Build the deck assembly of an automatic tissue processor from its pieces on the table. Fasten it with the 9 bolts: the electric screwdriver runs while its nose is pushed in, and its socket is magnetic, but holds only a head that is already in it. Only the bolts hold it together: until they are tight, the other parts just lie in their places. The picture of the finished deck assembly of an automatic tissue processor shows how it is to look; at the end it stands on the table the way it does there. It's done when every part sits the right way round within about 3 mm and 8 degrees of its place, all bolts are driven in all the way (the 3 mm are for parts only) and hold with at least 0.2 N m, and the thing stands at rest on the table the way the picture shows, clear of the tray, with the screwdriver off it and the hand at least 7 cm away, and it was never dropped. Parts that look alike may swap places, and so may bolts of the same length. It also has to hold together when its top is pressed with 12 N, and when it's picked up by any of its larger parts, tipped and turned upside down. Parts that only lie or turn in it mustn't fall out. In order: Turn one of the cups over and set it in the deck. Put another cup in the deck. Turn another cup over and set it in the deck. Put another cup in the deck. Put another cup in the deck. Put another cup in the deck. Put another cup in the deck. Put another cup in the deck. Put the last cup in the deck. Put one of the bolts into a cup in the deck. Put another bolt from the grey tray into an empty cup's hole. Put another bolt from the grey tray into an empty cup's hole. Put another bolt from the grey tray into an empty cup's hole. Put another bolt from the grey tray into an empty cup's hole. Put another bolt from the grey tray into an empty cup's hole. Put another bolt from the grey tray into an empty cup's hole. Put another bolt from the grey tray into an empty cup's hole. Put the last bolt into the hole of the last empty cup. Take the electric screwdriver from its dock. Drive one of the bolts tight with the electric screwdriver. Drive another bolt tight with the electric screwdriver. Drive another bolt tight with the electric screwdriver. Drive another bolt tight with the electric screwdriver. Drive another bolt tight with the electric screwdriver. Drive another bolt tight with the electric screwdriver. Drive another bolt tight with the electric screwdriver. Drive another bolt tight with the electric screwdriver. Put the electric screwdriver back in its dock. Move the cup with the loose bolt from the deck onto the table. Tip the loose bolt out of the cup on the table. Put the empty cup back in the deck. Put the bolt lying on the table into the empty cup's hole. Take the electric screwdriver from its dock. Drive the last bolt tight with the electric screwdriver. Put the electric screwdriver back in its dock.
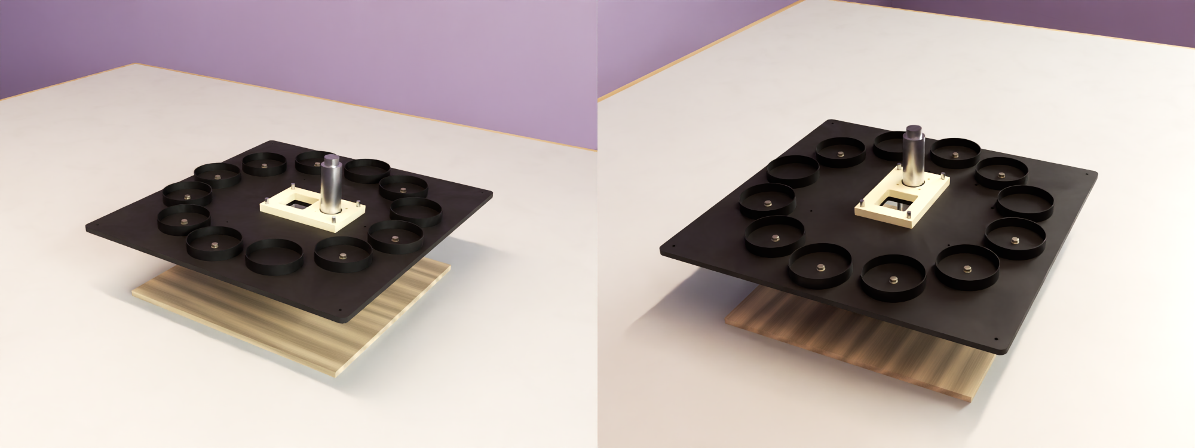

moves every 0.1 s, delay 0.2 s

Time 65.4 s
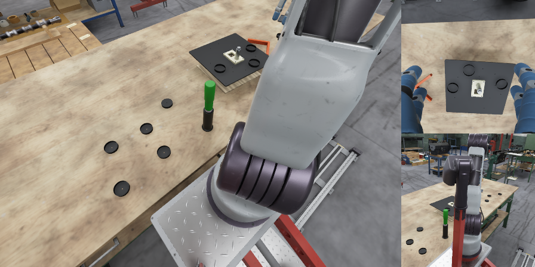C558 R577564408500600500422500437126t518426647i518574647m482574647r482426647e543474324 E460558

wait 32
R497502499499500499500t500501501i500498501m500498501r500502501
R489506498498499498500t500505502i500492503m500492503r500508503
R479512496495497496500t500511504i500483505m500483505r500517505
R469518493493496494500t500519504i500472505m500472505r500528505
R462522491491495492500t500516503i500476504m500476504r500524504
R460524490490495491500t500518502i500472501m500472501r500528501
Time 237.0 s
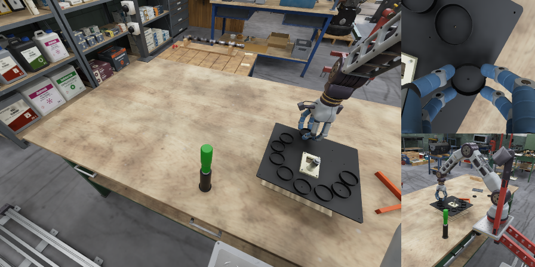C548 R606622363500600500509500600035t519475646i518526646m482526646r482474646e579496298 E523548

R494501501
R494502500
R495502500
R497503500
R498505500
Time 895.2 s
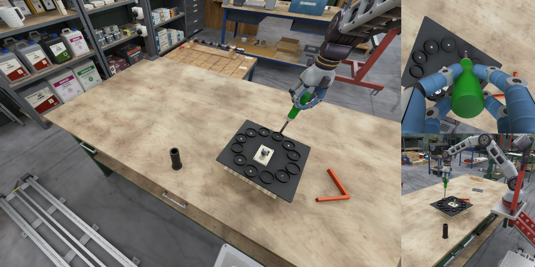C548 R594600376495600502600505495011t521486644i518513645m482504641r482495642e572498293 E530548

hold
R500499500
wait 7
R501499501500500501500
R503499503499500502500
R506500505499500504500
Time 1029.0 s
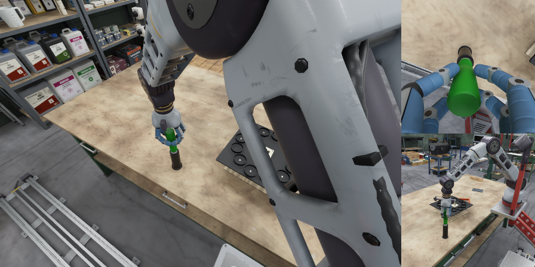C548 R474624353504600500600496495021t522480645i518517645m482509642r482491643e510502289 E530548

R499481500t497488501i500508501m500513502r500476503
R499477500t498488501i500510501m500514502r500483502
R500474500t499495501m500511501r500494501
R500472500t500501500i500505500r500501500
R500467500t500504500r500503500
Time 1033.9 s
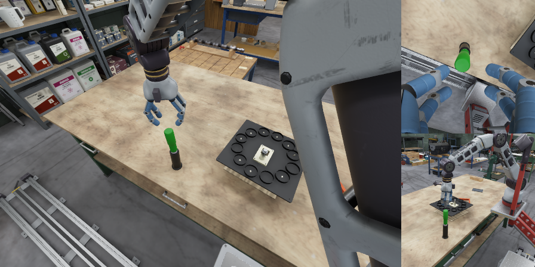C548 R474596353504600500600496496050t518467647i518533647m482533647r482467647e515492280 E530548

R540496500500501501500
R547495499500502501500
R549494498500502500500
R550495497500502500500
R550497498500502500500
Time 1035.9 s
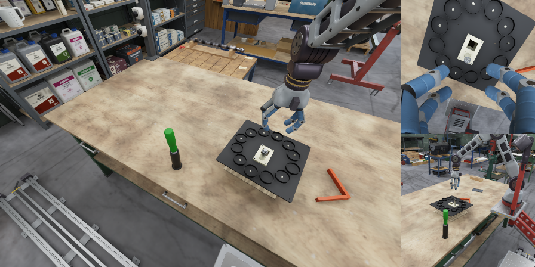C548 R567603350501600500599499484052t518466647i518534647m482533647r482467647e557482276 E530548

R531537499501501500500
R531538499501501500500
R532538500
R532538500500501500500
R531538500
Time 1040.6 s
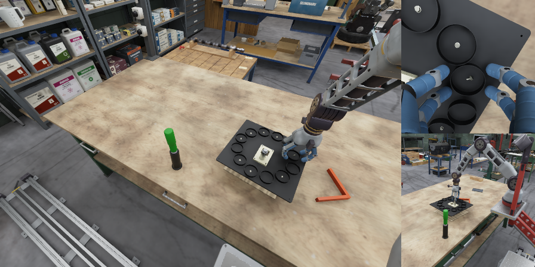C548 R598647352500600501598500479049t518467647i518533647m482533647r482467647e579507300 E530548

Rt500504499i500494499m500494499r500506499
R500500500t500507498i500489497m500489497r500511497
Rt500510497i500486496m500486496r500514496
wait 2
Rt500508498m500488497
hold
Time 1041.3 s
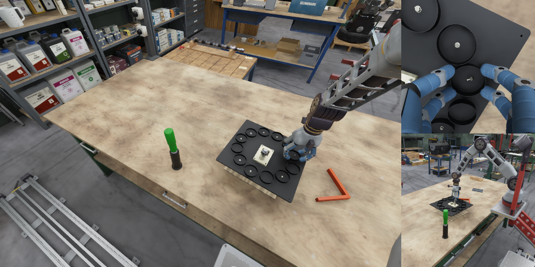C548 R598647352500600501598500479035t518475646i518526646m482526646r482474646e579507300 E530548

hold
hold
hold
hold
hold
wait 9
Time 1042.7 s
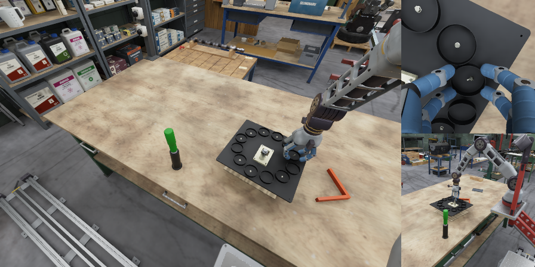C548 R598647352500600501598500479035t519475646i518526646m482526646r482474646e579507300 E530548

hold
hold
hold
hold
hold
hold
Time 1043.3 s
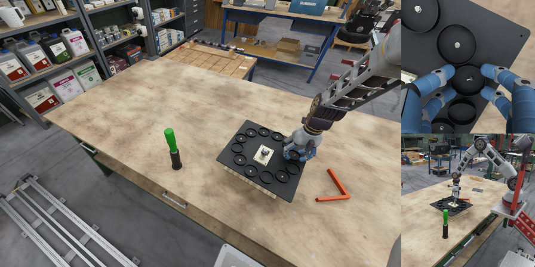C548 R598647352500600501598500479035t519475646i518526646m482526646r482474646e579507300 E530548

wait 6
Rm501488497
Rm501488497
Rm501488497
Rm501488497r501512497
Rm501488497r501512497
Rm501488497r501512497
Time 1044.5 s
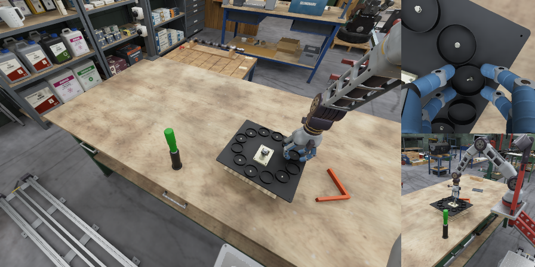C548 R598647352500600501598500479035t519475646i518526646m482526646r482474646e579507300 E530548

Rm501488497r501512497
Rm501488497r501512497
Rm501488497r501512497
Rm501488497r501512497
Rm501488497r501512497
Rm501488497r501512497
Ri501488497m501488497r501512497
Ri501488497m501488497r501512497
Ri501488497m501488497r501512497
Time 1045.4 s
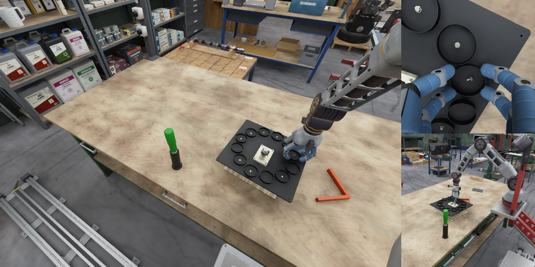C548 R598647352500600501598500479035t519475646i518525646m482526646r482474646e579507300 E530548

Ri501488497m501488497r501512497
Ri501488497m501488497r501512497
Ri501488497m501488497r501512497
Ri501488497m501488497r501512497
Ri501488497m501488497r501512497 E497500
Ri501488497m501488497r501512497 E480500
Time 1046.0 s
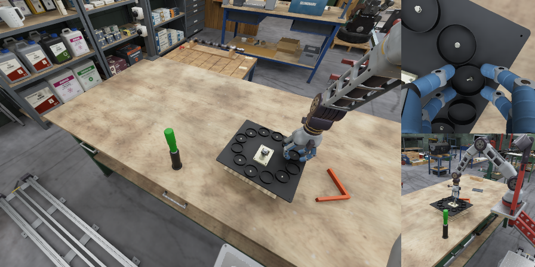C548 R598647352500600501598500479035t519475646i518526646m482526646r482474646e579507300 E530548

Ri501488497m501488497r501512497 E451500
Ri501488497m501488497r501512497 E416500
Ri501488497m501488497r501512497 E388500
Ri501488497m501488497r501512497 E373500
Ri501488497m501488497r501512497 E374500
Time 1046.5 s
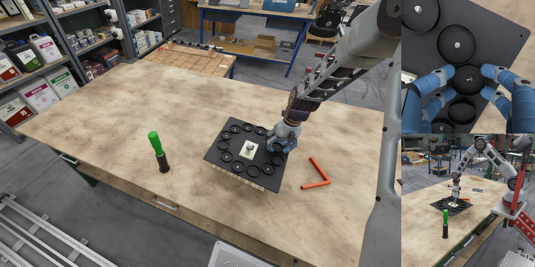C547 R585645367500600501599500490035t519475646i518526646m482526646r482474646e572506313 E520548

Ri501488497m501488497r501512497 E392500
Ri501488497m501488497r501512497 E424500
Ri501488497m501488497r501512497
Ri501488497m501488497r501512497
Ri501488497m501488497r501512497
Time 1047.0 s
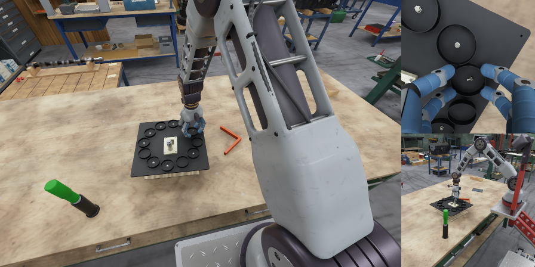C548 R491645386500600501586500550035t519475646i518526646m482526646r482474646e512506334 E486548

Ri501488497m501488497r501512497
Ri501488497m501488497r501512497
Ri501488497m501488497r501512497
Ri501488497m501488497r501512497
Ri501488496m501488496r501512496
Ri501488496m501488496r501512496
R501495500i501488497m501488497r501512497
R503490501i501488497m501489497r501512497
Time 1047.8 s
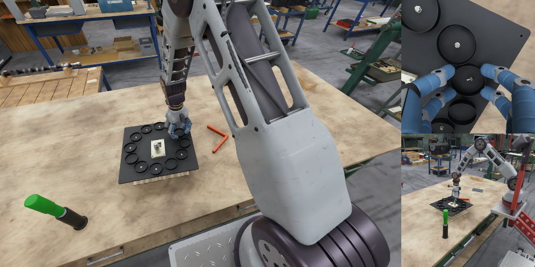C548 R474648379500600501581500559035t519475646i518526646m482526646r482474646e501509330 E482548

R513487502500499500500i501488497m501489497r501512497
R524488504i502488497m502489497r502512497
R535490507500498500500i502488497m502489497r502512497
R543494509500497500500i502488497m502489497r502512497
R547495510500497500500i502488497m502489497r502512497
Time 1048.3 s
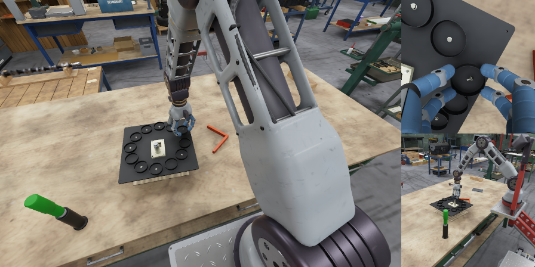C548 R480643380499600501580500560035t519474646i518525646m482526646r482474646e505505329 E482548

R548496509500497499500i502488497m502489497r502512497
R548497509500497499500i502488497m502489497r502512497
R549497509500497500500i502488497m502489497r502512497
R549498510500497500500t499508498i502488497m502489497r502512497
R550499510500497499500i502488497m502489497r502512497
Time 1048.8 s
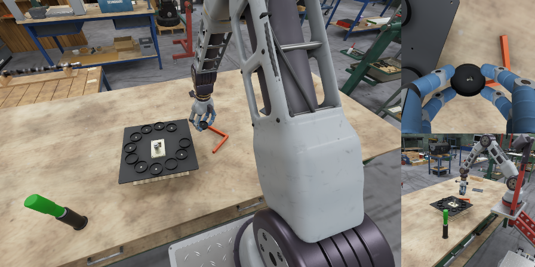C548 R504641385500600501577500564035t519474646i518525646m482526646r482474646e519502331 E482548

R549501510500497499500i502488497m502489497r502512497
R549504510500497500500i502488497m502489497r502512497
R548509510500497500500i502488497m502489497r502512497
R546513510500498499500i502488497m502489497r502512497
R544519509500498499500i502488497m502489497r502512497
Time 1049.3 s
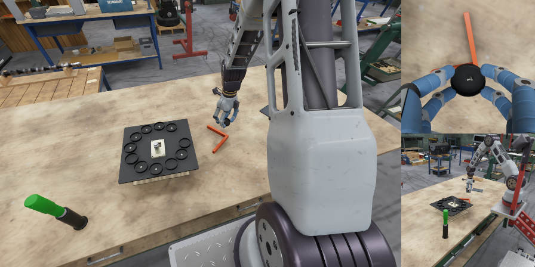C548 R530641391499600501573500568035t518474646i518525646m482526646r482474646e535502335 E482548

R543523508500497499500i502488497m502489497r502512497
R541527508500497500500i502488497m502489497r502512497
R538530508500498500500i502488497m502489497r502512497
R536533508500498499500i502488497m502489497r502512497
R535534507500498499500i502488497m502489497r502512497
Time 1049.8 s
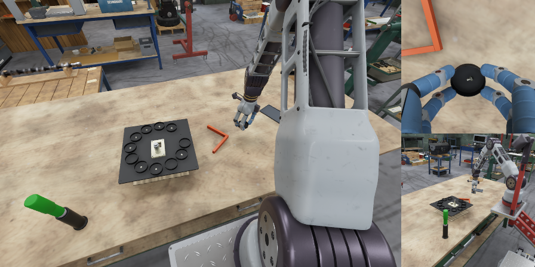C548 R554652396500600500569500572035t518474646i518525646m482526646r482474646e549511342 E482548

R529529506500498500500i502488497m502489497r502512497
R521521504i502488497m502489497r502512497
R512511502i502488497m502489497r502512497
Ri502488497m502489497r502512497
Ri502488497m502489497r502512497
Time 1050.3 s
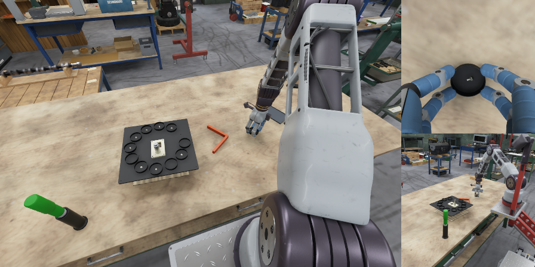C548 R570667399499600499567501574035t518474646i518525646m482526646r482474646e560525349 E482548

Ri502488497m502489497r502512497
Ri502488497m502489497r502512497
Rt500508498m500488497
R499502501
R499504501
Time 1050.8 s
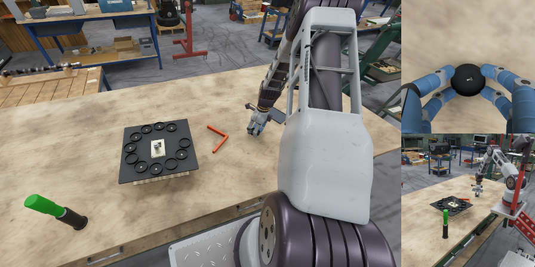C548 R571668400500600500567500574035t518474646i518525646m482526646r482474646e560526349 E482548

R499504501
R500502500
R500502500
hold
R500502500
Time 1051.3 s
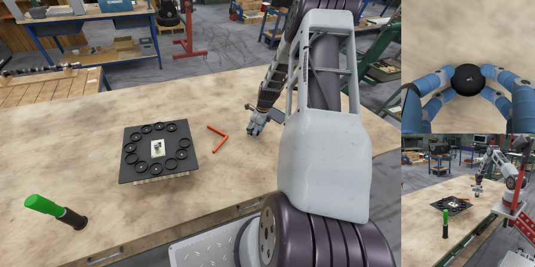C548 R571669400500600500567500574035t518474646i518525646m482526646r482474646e560527350 E482548

hold
R500500500
hold
hold
hold
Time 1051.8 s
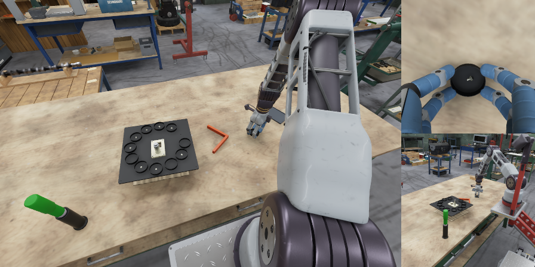C548 R571670400500600500567500574035t518474646i518525646m482526646r482474646e560528350 E482548

hold
Rt500507498i500489497m500490497r500511497
Rt500503499i500495499m500495499r500505499
Rt500499500i500500501m500500501r500500501
Ri500501500m500501500r500499500
Ri500501500
Rt500499500i500501500m500501500r500499500
Rt500498500i500502500m500502500r500498500
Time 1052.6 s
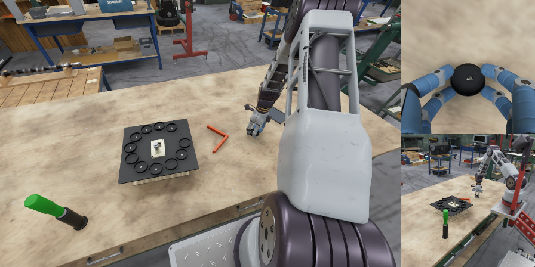C548 R571670400500600500567500574038t519473646i518526647m482527647r482472647e560527350 E482548

Rt500494500i500507500m500506500r500494500
Rt500490500i500512500m500511500r500489500
Rt500490500i500516500m500513500r500485500
Ri500515499m500509500r500491500
Ri500512499m500506500r500495500
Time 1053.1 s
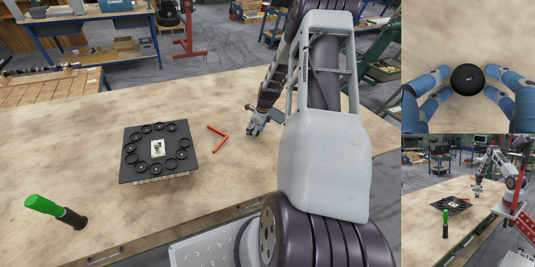C548 R571670400500600500567500574053t519465647i518534646m482534646r482465647e560528350 E482548

Ri500504500m500502500r500499500
Ri500497500
Ri500494501r500501500
hold
hold
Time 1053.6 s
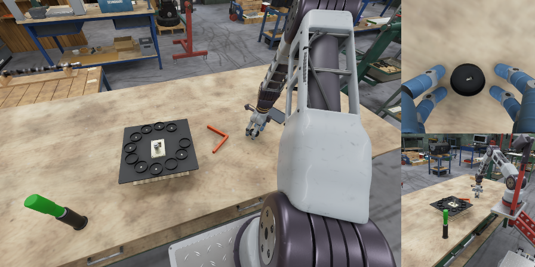C548 R571670400500600500567500574068t519460647i518544646m482540646r482459647e560528350 E482548

hold
Ri500498500m500499500
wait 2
Ri500498500
Ri500498500
Ri500497500
R500500500
R500493500501500501500
R500486500502500502500
R500485500506500506500i500501500
R499490500510500511500
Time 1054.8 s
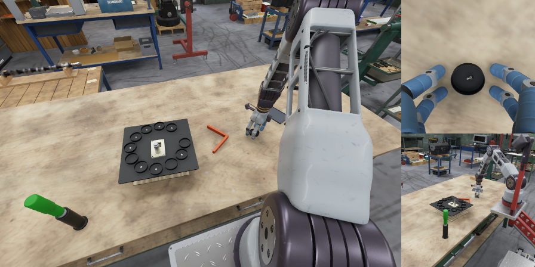C548 R571668400499600501567500574062t519460647i518539647m482540646r482460647e560527349 E482548

R501493500512500514500
R501495500513500514500
R501496499513500514500
R501497498514500515500
R502498499515500517500
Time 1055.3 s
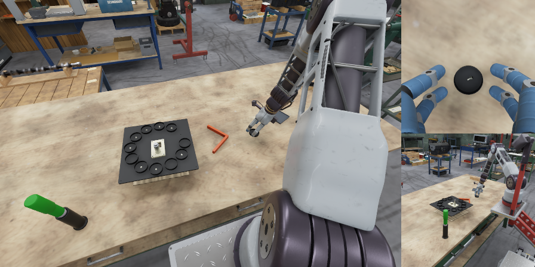C548 R570663400479596519567500574063t519460647i518540647m482540646r482460647e568521344 E482548

R503498500516500518500
R502499500517499518500
R502499500518500518500
R502500499517500518500
R502500499517500518500
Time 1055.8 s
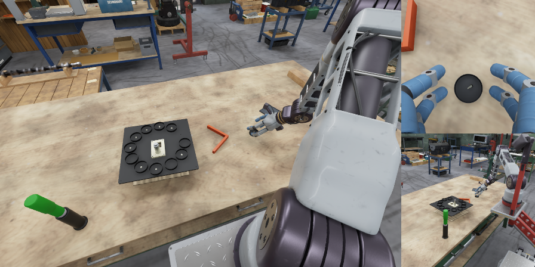C548 R570661401452576543567500574063t519460647i518540647m482540646r482460647e582525341 E482548

R502501499516500518500
R501501498513500515500
R501501498510500511500
R500501499506500506500
hold
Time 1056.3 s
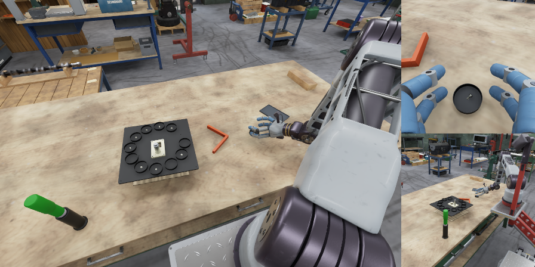C548 R571661400434545560567500574063t519460647i518540647m482540646r482460647e596541340 E482548

R500500500
hold
hold
hold
R500502500
R500504500
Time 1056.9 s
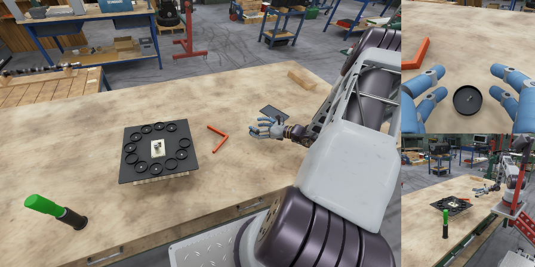C548 R571661400432541562567500574063t519460647i518540647m482540646r482460647e598544340 E482548

R500506500
R500505500
R500505500
R500505500
R500506500
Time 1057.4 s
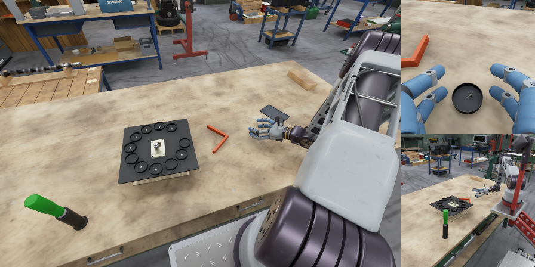C548 R571663400432541562567500574063t519460647i518540647m482540646r482460647e599546341 E482548

R500506500
R500505500
R500504500
R500503500
R500502500
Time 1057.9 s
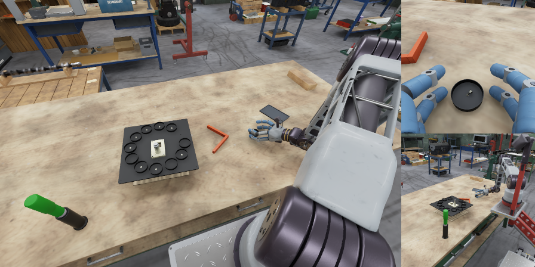C548 R571666400432541561567500574063t519460647i518540647m482540646r482460647e599549341 E482548

R500502500
hold
R500501500
R500500500
hold
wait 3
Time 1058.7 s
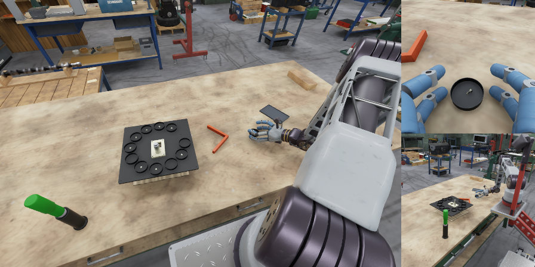C548 R571667400432541561567500574063t519460647i518540647m482540646r482460647e599550342 E482548

Rt500503500i500497500m500497500r500503500
Rt500505500i500495500m500495500r500505500
hold
Rt500505500i500495500m500495500r500505500
Rt500505500i500495500m500495500r500505500
Rt500505500i500495500m500495500r500505500
Rt500505500i500495500m500495500r500505500
Rt500505500i500495500m500495500r500505500
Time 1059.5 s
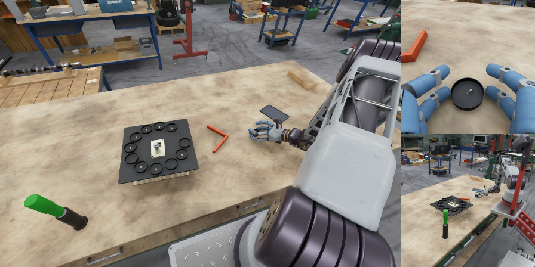C548 R571667400432541561567500574049t519468647i518533647m482533646r482465647e599550342 E482548

Rt500505500i500495500m500501500r500500499
Rt500505500i500495500m500501500r500500499
Rt500505500i500495500
Rt500505500i500495500
Rt500505500i500495500r500500501
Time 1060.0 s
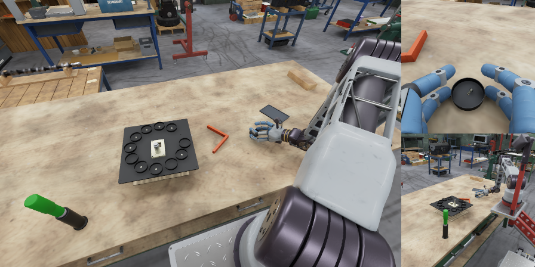C548 R571667400432541561567500574034t519476647i518526647m482533647r482466646e599550342 E482548

Rt500505500i500495500
Rt500505500i500495500
Rt500505500i500495500
Rt500505500i500495500
Rt500505500i500495500
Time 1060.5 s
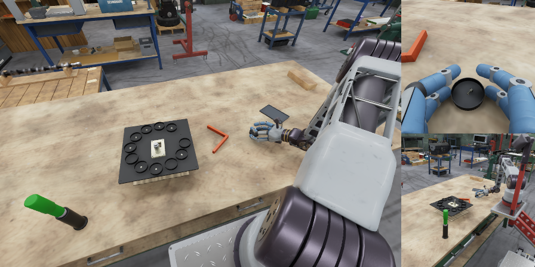C548 R571667400432541561567500574019t519483647i518519647m482533647r482466647e599550342 E482548

Rt500505500i500495500
Rt500505500i500495500
Rt500505500i500495500
Rt500505500i500495500
Rt500504500i500495500
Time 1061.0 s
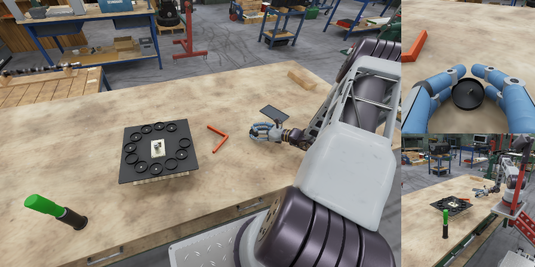C548 R571667400432541561567500574005t519491647i518512647m482533647r482466647e599550342 E482548

Ri500495500
Rt500502499i500495498m500494499r500506499
Rt500507496i500489494m500487497r500513497
Rt500512493i500483490m500480495r500520495
Rt500513493i500482490m500479495r500522495
Rm500480495r500521495
hold
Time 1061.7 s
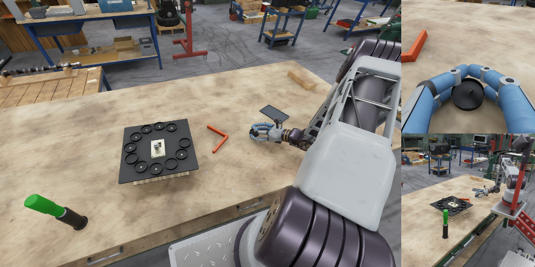C548 R571667400432541561567500574000t519496646i518506646m482530646r482468646e599550342 E482548

hold
hold
hold
hold
hold
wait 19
